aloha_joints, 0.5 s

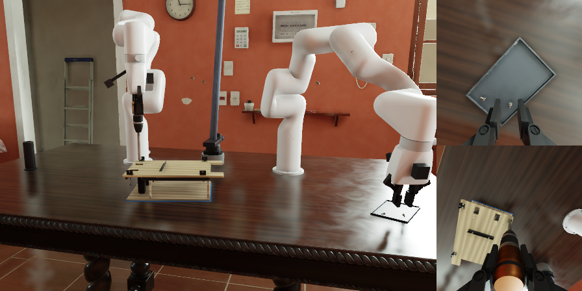R joints 8 -31 16 137 8 73 76, 352 -182 273, 1 0 -100, -84 -54 -1, 34. L joints -22 30 -17 106 6 54 154, 463 658 55, -16 -5 -99, -28 96 0, 26. Camera 1505 368 386, -96 -22 -19, -22 97 1
[-0.392, 0.523, -0.299, 1.857, 0.102, 0.944, 2.692, 0.29, 0.134, -0.550, 0.276, 2.398, 0.143, 1.266, 1.326, 0.38]

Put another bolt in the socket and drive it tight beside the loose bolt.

[-0.392, 0.523, -0.299, 1.857, 0.102, 0.945, 2.692, 0.29, 0.133, -0.546, 0.279, 2.411, 0.144, 1.252, 1.325, 0.27]
